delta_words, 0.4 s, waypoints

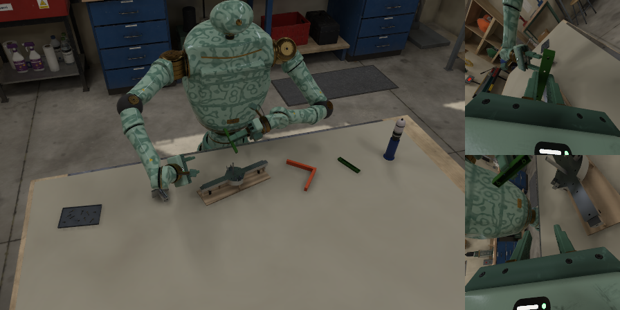R -150 1028 1095, 46 45 77, 29 74 -61, 45. L 0 976 1193, -90 22 -37, -3 82 56, 17. Base. Camera 1159, 0 66 75, 100 0 0

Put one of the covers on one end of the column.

R left 45 down 10 near 33 cw 3 tipleft 36 L right 12 up 5 near 3 tipnear 26 cw 16 tipright 19 close 17 B500500500
